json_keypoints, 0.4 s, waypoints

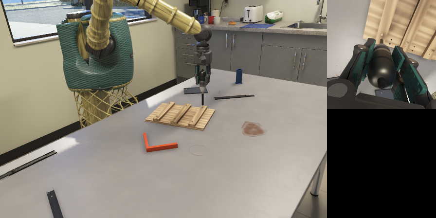R 730 -449 939, 0 0 -100, -98 20 0, 33. Base. Camera 831 -1718 1374, -22 88 -42, 98 21 -6
{"arm": {"points": [730.5, -449.2, 1058.6, 756.4, -454.2, 938.6, 704.5, -443.5, 938.6]}, "base": [0.0, 0.0, 0.000]}

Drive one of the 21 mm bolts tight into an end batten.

{"arm": {"points": [730.4, -449.1, 1058.6, 751.6, -453.2, 938.6, 709.3, -444.4, 938.6]}, "base": [0.1, 0.0, 0.001]}
